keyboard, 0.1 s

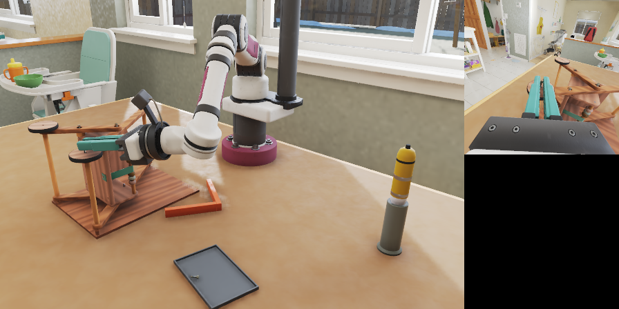R -280 289 718, -93 16 32, 32 -3 95, 6. Camera 1261, 0 40 92, 100 0 0

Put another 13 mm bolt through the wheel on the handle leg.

> r1 x6
